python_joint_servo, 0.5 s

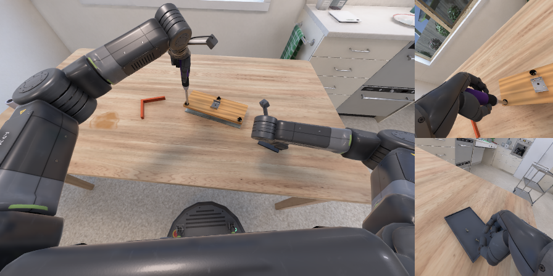R joints 66 52 -86 120 38 -115 166, 415 -311 35, 30 -5 -95, -9 -100 2, 1, tips 18 35 106, 18 59 108, 7 43 74, -10 40 66, -21 39 60. L joints 92 16 -76 75 52 -85 51, 628 53 217, -2 11 -99, -100 6 3, 23, tips 15 -27 124, 24 -65 125, 6 -65 125, -10 -43 56, -22 -42 51. Torso joints 248. Base. Head -3 53. Camera 106 -6 562, 54 -3 -84, -6 -100 0
right.servo_j([1.150, 0.904, -1.504, 2.094, 0.669, -2.015, 2.891])
right.gripper.move(0.001)
right.move_thumb(0.018, 0.035, 0.106)
right.move_index(0.018, 0.059, 0.108)
right.move_middle(0.007, 0.043, 0.074)
right.move_ring(-0.010, 0.040, 0.066)
right.move_little(-0.021, 0.039, 0.060)
left.servo_j([1.601, 0.283, -1.319, 1.317, 0.912, -1.480, 0.885])
left.gripper.move(0.023)
left.move_thumb(0.015, -0.027, 0.124)
left.move_index(0.024, -0.065, 0.125)
left.move_middle(0.006, -0.065, 0.125)
left.move_ring(-0.010, -0.043, 0.056)
left.move_little(-0.022, -0.042, 0.051)
torso.move(0.248)
base.move(0.000, 0.000, 0.000)
head.move(-0.059, 0.922)

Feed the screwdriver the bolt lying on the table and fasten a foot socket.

right.move_index(0.018, 0.060, 0.108)
left.servo_j([1.594, 0.285, -1.321, 1.321, 0.907, -1.477, 0.888])
left.gripper.move(0.009)
left.move_thumb(0.016, -0.048, 0.117)
left.move_index(0.022, -0.055, 0.122)
left.move_middle(0.006, -0.056, 0.121)
left.move_ring(-0.010, -0.042, 0.056)
